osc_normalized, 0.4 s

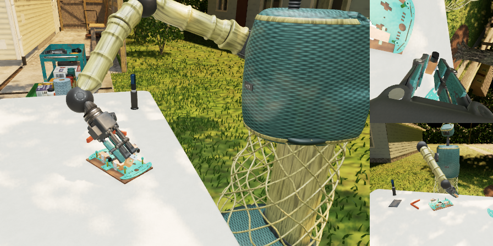R 702 103 129, -54 46 -70, -43 57 70, 25. Base. Camera 777 937 599, -29 -87 -40, -95 31 3

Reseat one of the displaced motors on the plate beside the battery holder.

[-0.047, -0.164, -0.007, 0.179, -0.286, 0.288, 0.74, 0.000, 0.000, 0.000]
